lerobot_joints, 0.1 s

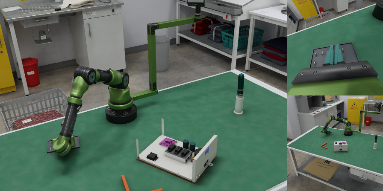R joints 52 58 -4 88 -68 111 -59, 88 -333 23, -87 24 -43, 27 96 0, 6. Camera 1417 -569 905, -79 40 -46, 47 88 -4
{"j1.pos": 51.5, "j2.pos": 58.0, "j3.pos": -3.7, "j4.pos": 87.8, "j5.pos": -68.3, "j6.pos": 111.4, "j7.pos": -58.6, "grip.pos": 6}

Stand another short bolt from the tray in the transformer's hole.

{"j1.pos": 51.4, "j2.pos": 57.4, "j3.pos": -4.0, "j4.pos": 88.0, "j5.pos": -68.5, "j6.pos": 111.8, "j7.pos": -59.2, "grip.pos": 6}
